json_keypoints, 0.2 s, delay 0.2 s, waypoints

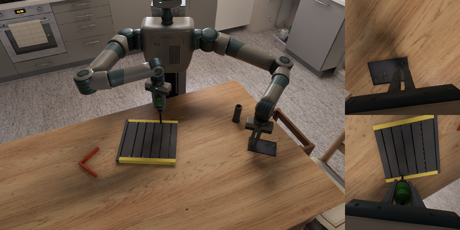R 422 -31 159, 0 0 -100, -34 -94 0, 37. L 557 479 27, 0 0 -100, -26 -97 0, 9. Base. Camera 1431 92 1114, -70 -4 -71, -4 100 -2
{"right": {"points": [422.7, -31.6, 279.2, 432.1, -4.7, 159.3, 412.8, -58.0, 159.2]}, "left": {"points": [557.2, 478.5, 146.8, 553.2, 464.7, 26.7, 561.0, 493.2, 26.8]}, "base": [0.0, 0.0, 0.000]}

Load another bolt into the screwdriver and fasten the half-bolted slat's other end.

{"right": {"points": [423.1, -31.6, 274.4, 430.9, -9.7, 154.4, 414.4, -53.4, 154.5]}, "left": {"points": [558.7, 479.7, 135.6, 554.9, 465.2, 15.7, 562.7, 493.9, 15.6]}}
